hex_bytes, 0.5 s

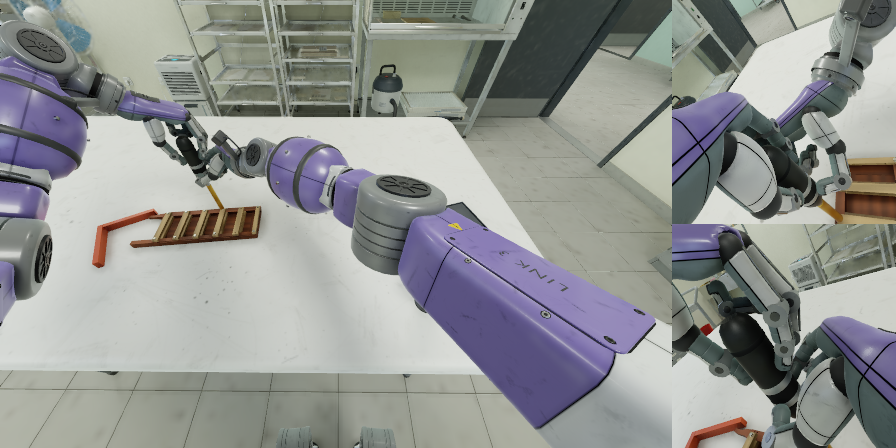R -327 334 433, -85 48 -21, -23 0 97, 14, tips 17 25 105, 19 66 105, 6 43 70, -10 40 62. L -318 283 436, 9 100 -1, -80 7 -59, 22, tips 14 -25 125, 24 -62 125, 6 -61 126, -10 -43 56. Base. Head 0 50. Camera 1236, 0 77 64, 100 0 0

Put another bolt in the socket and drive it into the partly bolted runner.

8008008008017F2804FFF80A8BC7C78237357AD8037FF7D18008057D3800800800800800800EDD8078007F3800800800800800800800800800800800800800800
